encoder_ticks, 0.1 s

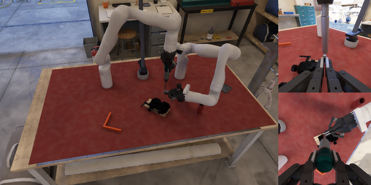R joints 50 29 -6 59 3 92 54, 362 89 358, -1 1 -100, 94 34 0, 34. L joints -18 64 -29 92 -31 80 143, 376 107 142, -62 -74 -25, -77 64 0, 3. Camera 1264 -256 1093, -69 12 -71, 17 98 0
2623,2379,1977,2718,2077,3097,2660,34,1846,2779,1724,3098,1691,2961,3679,3

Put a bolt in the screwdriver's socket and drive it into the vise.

2621,2377,1976,2731,2077,3086,2660,0,1846,2778,1723,3098,1690,2962,3678,0
